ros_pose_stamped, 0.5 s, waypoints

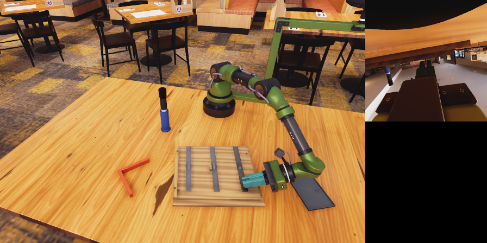R 485 194 43, 27 -89 -37, 96 29 0, 6. Camera 1059 164 720, -75 -26 -60, -31 95 -2
pose: {position: {x: 0.4854, y: 0.1937, z: 0.0426}, orientation: {x: 0.493, y: 0.664, z: -0.337, w: 0.451}}
gripper: {position: 0.0061}

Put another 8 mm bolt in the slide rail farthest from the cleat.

pose: {position: {x: 0.4854, y: 0.1937, z: 0.0399}, orientation: {x: 0.493, y: 0.664, z: -0.337, w: 0.451}}
gripper: {position: 0.0002}
